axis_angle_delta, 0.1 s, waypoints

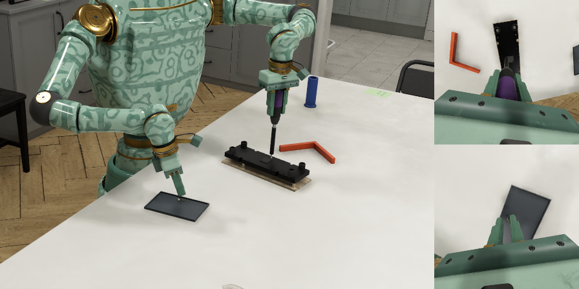R 495 -227 41, 15 27 -95, 85 -52 -1, 16. L 519 104 200, 0 0 -100, -21 -98 0, 30. Base. Camera 1615 -1150 851, -66 62 -42, 67 74 5

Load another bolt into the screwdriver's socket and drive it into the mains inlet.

right position: 0.0 0.0 0.1
left position: -0.1 0.0 0.1; gripper: 0.0
base: 0.0 0.0 0.0
